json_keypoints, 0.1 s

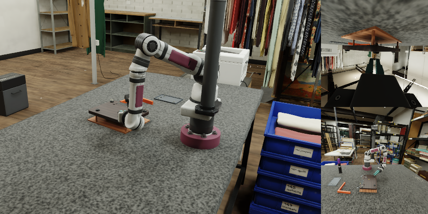R 336 76 87, 63 -74 -23, 77 64 4, 7. Camera -286 1144 587, 36 -86 -36, -92 -40 4
{"arm": {"points": [261.2, 164.8, 115.4, 326.1, 67.1, 86.7, 346.6, 84.0, 87.8]}}

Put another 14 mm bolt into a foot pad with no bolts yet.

{"arm": {"points": [261.4, 163.9, 113.4, 326.0, 65.9, 84.8, 347.2, 83.4, 85.9]}}
